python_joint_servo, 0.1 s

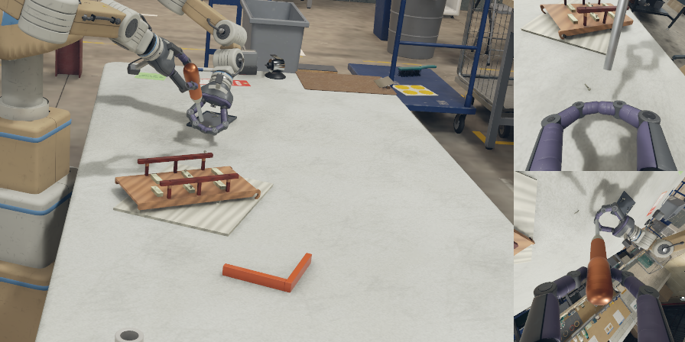R joints 79 30 -98 112 -20 -22 44, 425 29 223, 37 76 -53, -43 65 63, 29, tips 0 -24 145, 0 22 146. L joints 54 37 -75 61 -54 28 123, 418 176 40, 0 -77 -64, -96 -18 21, 0, tips 0 5 129, 0 -5 131. Torso joints 525. Base. Camera 1027 -1787 739, -21 91 -36, 96 26 9
right.servo_j([1.385, 0.529, -1.706, 1.953, -0.355, -0.386, 0.769])
right.gripper.move(0.029)
right.move_thumb(0.000, -0.024, 0.145)
right.move_index(0.000, 0.022, 0.146)
left.servo_j([0.949, 0.647, -1.303, 1.070, -0.947, 0.482, 2.147])
left.gripper.move(0.000)
left.move_thumb(0.000, 0.005, 0.129)
left.move_index(0.000, -0.005, 0.131)
torso.move(0.525)
base.move(0.000, 0.000, 0.000)

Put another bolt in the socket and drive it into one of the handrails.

right.servo_j([1.401, 0.550, -1.698, 1.971, -0.371, -0.376, 0.784])
right.gripper.move(0.014)
right.move_thumb(0.000, 0.000, 0.135)
right.move_index(0.000, -0.011, 0.130)
left.move_thumb(0.000, 0.009, 0.129)
left.move_index(0.000, -0.006, 0.129)
